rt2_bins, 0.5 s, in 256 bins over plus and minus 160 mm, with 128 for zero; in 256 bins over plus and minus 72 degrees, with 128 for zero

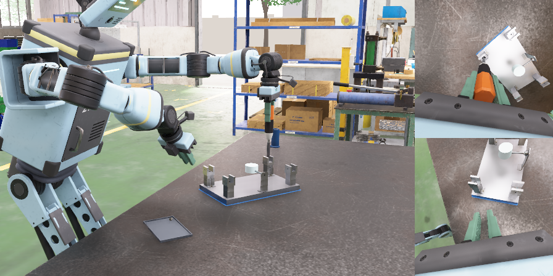R 461 -56 146, 21 58 -78, 94 -34 0, 15. L 674 263 241, 1 0 -100, -15 -99 0, 30. Base. Camera 919 -1448 558, -27 94 -22, 96 27 0

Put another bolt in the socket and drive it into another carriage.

0 128 128 128 128 128 128 221 128 128 123 128 128 128 255 128 128 128
